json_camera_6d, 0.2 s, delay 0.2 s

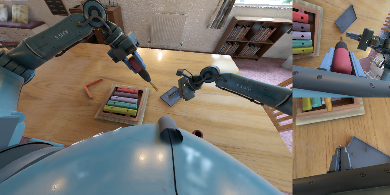R 136 -4 534, -55 43 72, 11 -81 57, 2. L -30 -124 413, 57 57 59, 81 -23 -54, 35. Base. Camera 501, 0 -60 -80
{"right": {"position": [0.136, -0.004, 0.534], "rotation": [-0.826, -0.394, -0.403, 0.110, -0.814, 0.570], "gripper": 0.002}, "left": {"position": [-0.030, -0.124, 0.413], "rotation": [0.174, -0.787, 0.592, 0.806, -0.232, -0.545], "gripper": 0.035}, "base": [0.000, 0.000, 0.000]}

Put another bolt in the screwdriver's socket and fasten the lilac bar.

{"right": {"position": [0.092, -0.014, 0.520], "rotation": [-0.686, -0.529, -0.499, 0.173, -0.785, 0.595], "gripper": 0.000}, "left": {"position": [-0.025, -0.119, 0.417], "rotation": [0.175, -0.787, 0.592, 0.804, -0.233, -0.547], "gripper": 0.000}, "base": [0.000, 0.000, 0.000]}
